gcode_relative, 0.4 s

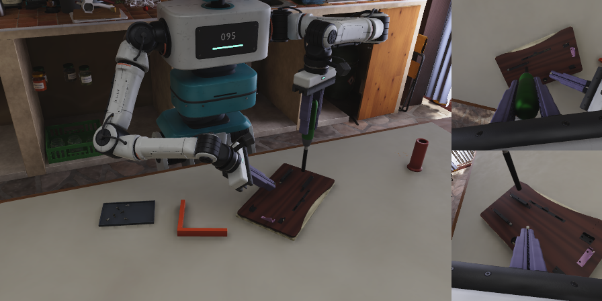R 422 14 53, 0 75 -66, 90 -29 -33, 2. L 432 119 228, 0 0 -100, 34 -94 0, 32. Base. Camera 1269 -531 774, -77 37 -52, 42 91 2

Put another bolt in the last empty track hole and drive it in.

T1 G91 G1 X16.2 Y67.2 Z0.6 A2.0 B-17.6 C13.6 S0.0
T2 G91 G1 X0.0 Y0.0 Z0.0 A0.0 B0.0 C0.0 S0.3
